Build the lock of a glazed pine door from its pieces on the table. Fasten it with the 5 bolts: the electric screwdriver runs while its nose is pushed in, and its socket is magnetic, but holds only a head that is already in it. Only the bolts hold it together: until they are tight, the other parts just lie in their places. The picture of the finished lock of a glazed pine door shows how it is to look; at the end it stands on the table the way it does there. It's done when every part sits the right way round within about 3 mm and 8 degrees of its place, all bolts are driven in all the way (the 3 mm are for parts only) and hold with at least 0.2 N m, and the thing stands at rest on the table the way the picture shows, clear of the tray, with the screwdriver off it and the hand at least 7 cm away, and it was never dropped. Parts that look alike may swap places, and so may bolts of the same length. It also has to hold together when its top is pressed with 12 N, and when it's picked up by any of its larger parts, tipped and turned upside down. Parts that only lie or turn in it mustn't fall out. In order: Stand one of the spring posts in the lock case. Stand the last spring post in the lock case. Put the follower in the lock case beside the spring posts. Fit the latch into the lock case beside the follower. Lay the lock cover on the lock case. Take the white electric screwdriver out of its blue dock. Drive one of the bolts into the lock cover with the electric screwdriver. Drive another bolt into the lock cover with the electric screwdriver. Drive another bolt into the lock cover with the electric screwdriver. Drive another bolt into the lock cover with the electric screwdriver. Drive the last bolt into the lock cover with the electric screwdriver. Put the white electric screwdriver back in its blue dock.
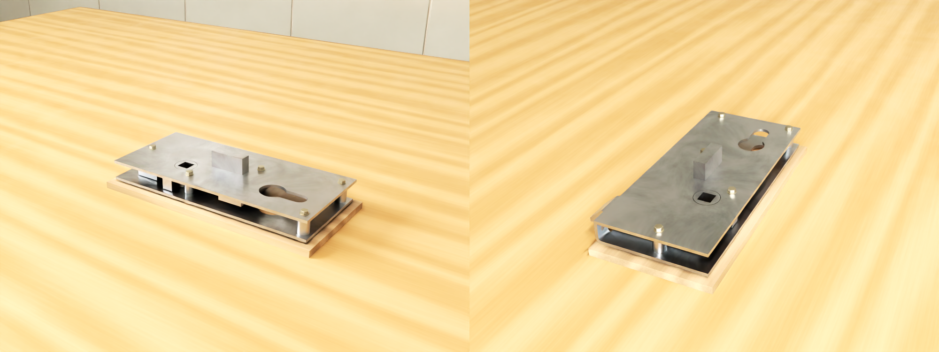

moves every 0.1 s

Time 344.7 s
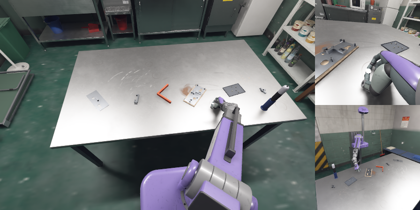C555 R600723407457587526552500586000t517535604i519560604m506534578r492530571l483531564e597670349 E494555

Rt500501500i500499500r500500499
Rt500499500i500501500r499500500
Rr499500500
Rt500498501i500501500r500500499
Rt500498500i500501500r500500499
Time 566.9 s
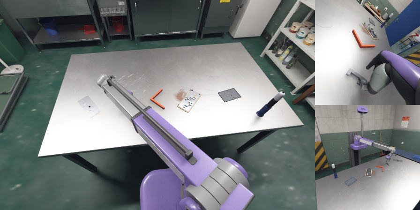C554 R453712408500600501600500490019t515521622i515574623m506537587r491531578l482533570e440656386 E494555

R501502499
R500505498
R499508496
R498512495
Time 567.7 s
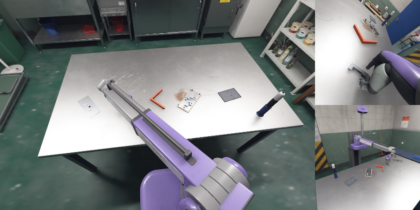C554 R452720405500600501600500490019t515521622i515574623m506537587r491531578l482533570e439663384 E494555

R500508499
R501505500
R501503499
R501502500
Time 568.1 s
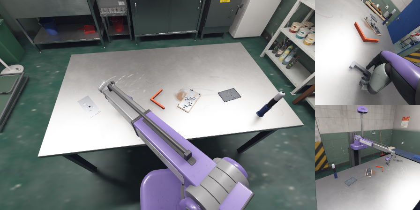C554 R451723405500600501600500490019t515521622i515574623m506537587r491531578l482533570e439666384 E494555

Ri500502500
Rt500504500i500499500
Ri500498500
Rt500504500
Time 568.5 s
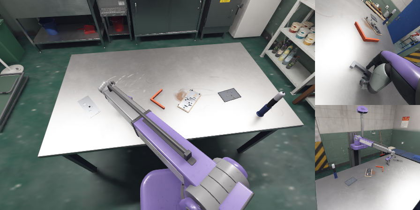C554 R451723405500600501600500490017t515524622i515573623m506537587r491531578l482533570e439666385 E494555

Rt500504500i500498500
Ri500498500
Rt500503500
Rt500503500
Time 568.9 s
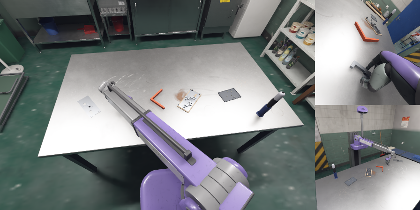C554 R451723405500600501600500490011t515528622i516571623m506537587r491531578l482533570e439666385 E494555

Rt500503500
Rt500503500i500499500
Rt500499500
hold
Ri499499500
hold
Ri500498500
Ri500498500
Ri500497500
Rt500503500i500499500
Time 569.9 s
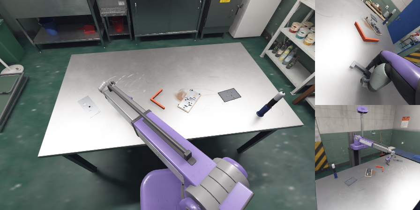C554 R451723405500600501600500490010t515528622i515569623m506537587r491531578l482533570e439666385 E494555

R500498499t501507498i501495499m500499497r501499496l501499498
Rt501509498i501493499m500498496l502499496
Rt500509498i501491499m500498496r500499496
Rm500498496r500499496l502500496
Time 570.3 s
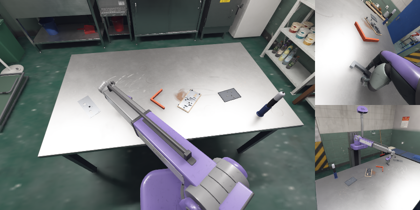C554 R451723405500600501600500490007t515530622i515568623m506535583r492530575l483532566e439666384 E494555

Rm500498496r500499496l501499496
Rt501509497m500499496r500499496l501499496
Rm500499496r500499496l501499496
Rm500499496r500499496l501500496
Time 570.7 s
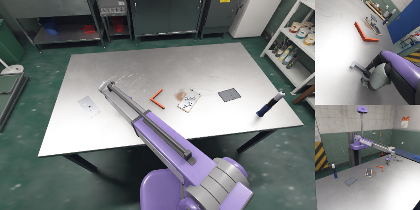C554 R451723405500600501600500490005t515530622i515567623m506533578r492529570l484530561e439666384 E494555

Rm500499496r500499496
Rm500499496r500499496l500500498
Rm500499496r500500496l500500498
Rm500499496r500500496
hold
Rm500500497r500500497
hold
Rr500501498
hold
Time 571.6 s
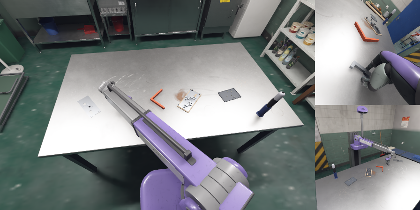C554 R451723405500600501600500490005t515530622i515567623m507532570r492529564l483531556e439666384 E494555

hold
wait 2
R501497499
R501494499
R502489500499499500500
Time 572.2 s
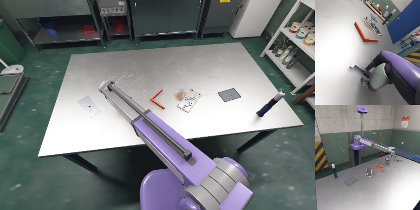C554 R451722405500600500600500490005t515530622i515567623m507532570r492529564l483531556e439665384 E494555

R502484501498498501500
R504481502495495502500
R506481502493493502500
R509484502490490503500
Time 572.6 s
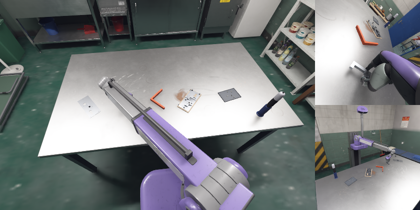C554 R453716406498600493600502497005t515530622i515567623m507532570r492529564l483531556e441660386 E494555

R511487503487487504500
R512490503486485505500
R513492503485485505500
R514494502486485506500
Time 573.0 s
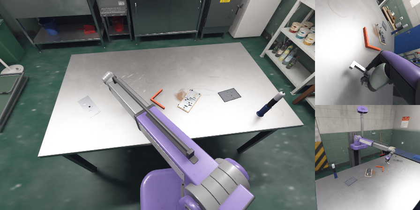C555 R454708405494596474598510515005t515530622i515567623m507532570r492529564l483531556e444651389 E494555

R515495502486485506500
R515495501486485506500
R515494500486485506500
R515495499486485506500
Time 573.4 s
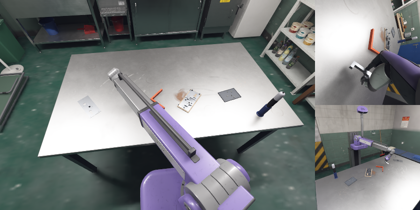C555 R459706405493590456593522530005t515530622i515567623m507532570r492529564l483531556e451649393 E494555

R516495498486484506500
R516496498487484507500
R517496498487485507500
R517496498487485508500
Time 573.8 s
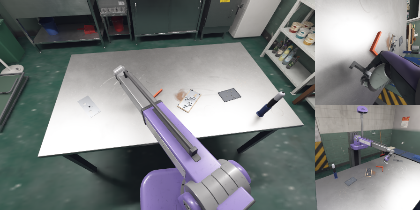C555 R464705404496580440582537543005t515530622i515567623m507532570r492529564l483531556e458648396 E494555

R518496499487484508500
R518497498488484508500
R518498497488484508500
R518498496488484508500
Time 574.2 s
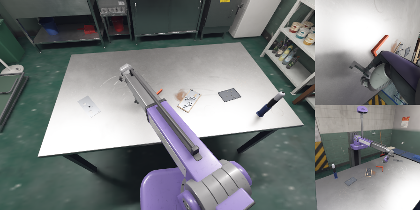C555 R471704402501569428567553552005t515530622i515567623m507532570r492529564l483531556e465647399 E494555

R518498496488484508500
R519498496488484509500
R519498496488484509500
R519498496489485510500
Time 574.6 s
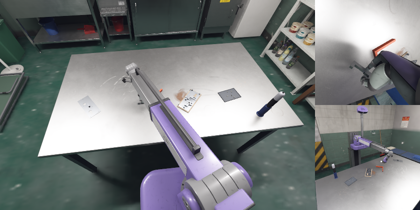C555 R478703401510558419549568555005t515530622i515567623m507532570r492529564l483531556e472648402 E494555

R519498497489485510500
R519498497490484510500
R520499498490484510500
R519499497490484511500
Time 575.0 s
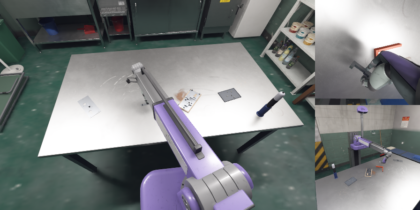C555 R485703400519549415527581552005t515530622i515567623m507532570r492529564l483531556e480649404 E494555

R519499498490484511500
R520499498491484511500
R520499497491484512500
R521499496491484512500
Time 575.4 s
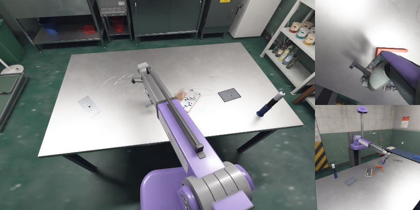C555 R492703399530543415503589546005t515530622i515567623m507532570r492529564l483531556e487650406 E494555

R520499496492484512500
R520499497492484512500
R520499499493484513500
R520498501493484513500
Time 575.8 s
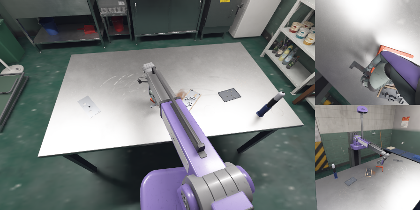C555 R500703398541541418480591535005t515530622i515567623m507532570r492529564l483531556e494651407 E494555

R519498501494485513500
R519498503496484513500
R519498506499484513500
R518497512502484513500
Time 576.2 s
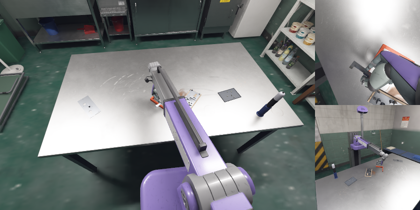C555 R507702400550545426458587525005t515530622i515567623m507532570r492529564l483531556e502651408 E494555

R516498516505485513500
R513498519507485513500
R512498521508485512500
R511497523510485511500
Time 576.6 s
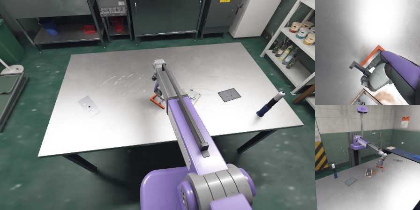C555 R512703408554560441440576522005t515530622i515567623m507532570r492529564l483531556e508648409 E494555

R511497526512485510500
R511497528514486509500
R510498530515487509500
R510498529514486508500
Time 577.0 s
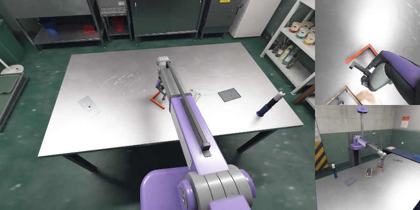C555 R516703420554575463427564523005t515530622i515567623m507532570r492529564l483531556e513644410 E494555

R512498526513485508500
R515498520511484507500
R517499515509483506500
R519500508505481505500
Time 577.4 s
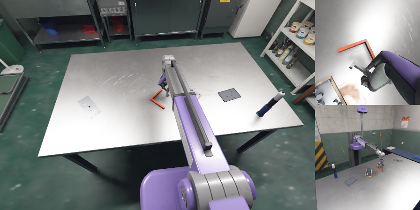C555 R521703429553584485418555515005t515530622i515567623m507532570r492529564l483531556e520642411 E494555

R520500502502480505500
R520500494498481506500
R520501487494482505500
R518501481491483505500
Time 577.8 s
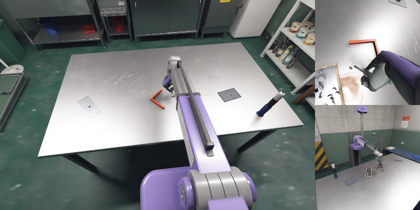C555 R528704427549587495413549491005t515530622i515567623m507532570r492529564l483531556e528643410 E494555

R517501476488483505500
R515500474487483505500
R515500473487483506500
R515500473487484507500
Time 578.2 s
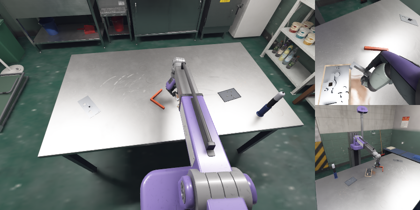C555 R534705417543590493414538465005t515530622i515567623m507532570r492529564l483531556e534645409 E494555

R514501473488485508500
R513502473488485509500
R513503473488484510500
R513503477490484511500
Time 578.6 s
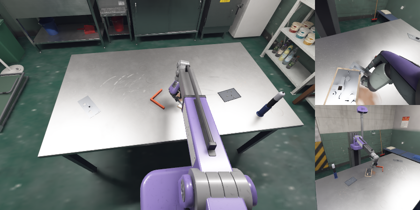C555 R538706407534593488420521444005t515530622i515567623m507532570r492529564l483531556e540648407 E494555

R513503481492485511500
R513503485495485512500
R513504489498485513500
R512505493501486513500
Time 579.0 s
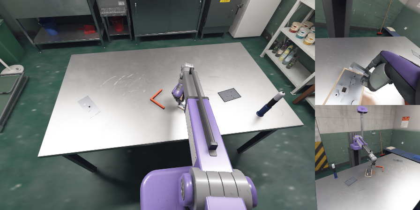C555 R542708403520597489431506428005t515530622i515567623m507532570r492529564l483531556e546652406 E494555

R511505496502488512500t500509498
R508504497502491509500
R505502498501494507500
R503501498501497504500
